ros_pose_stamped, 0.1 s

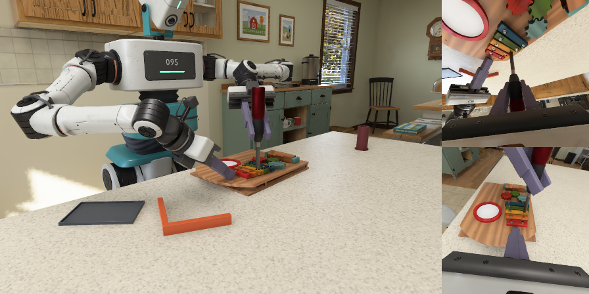R 526 -86 40, 2 77 -64, 100 -2 1, 0. L 564 -13 140, 66 -48 -58, 59 81 0, 29. Base. Camera 1026 -543 283, -73 63 -25, 66 75 -2
right_pose: {position: {x: 0.5265, y: -0.0855, z: 0.0404}, orientation: {x: -0.646, y: -0.633, z: -0.306, w: 0.297}}
right_gripper: {position: 0.0000}
left_pose: {position: {x: 0.5640, y: -0.0129, z: 0.1403}, orientation: {x: 0.275, y: 0.846, z: -0.140, w: 0.435}}
left_gripper: {position: 0.0293}
base: {forward: 0.0000, left: 0.0000, turn_left: 0.000}

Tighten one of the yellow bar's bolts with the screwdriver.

right_pose: {position: {x: 0.5260, y: -0.0860, z: 0.0371}, orientation: {x: -0.647, y: -0.634, z: -0.303, w: 0.295}}
right_gripper: {position: 0.0042}
left_pose: {position: {x: 0.5640, y: -0.0139, z: 0.1394}, orientation: {x: 0.275, y: 0.846, z: -0.140, w: 0.434}}
left_gripper: {position: 0.0000}
